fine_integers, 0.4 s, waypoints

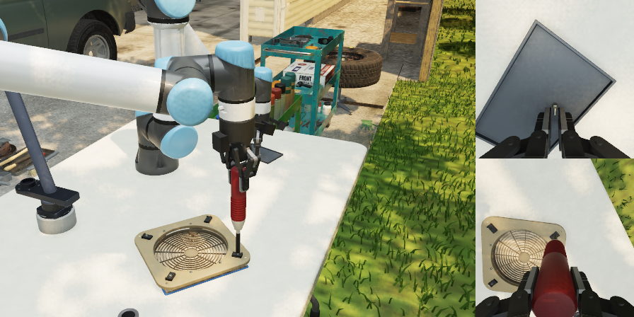R 526 39 244, 2 4 -100, 85 -53 0, 35. L 351 633 28, -2 -1 -100, 32 -95 0, 8. Camera 871 -792 732, -35 83 -44, 92 39 1
52582,3868,24403,-27288,-15062,-539,3481,35139,63348,2840,30993,5058,-397,751

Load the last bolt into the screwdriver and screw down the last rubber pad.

52597,3871,23994,-27295,-15060,-525,2565,35098,63265,2652,30993,5059,-409,0
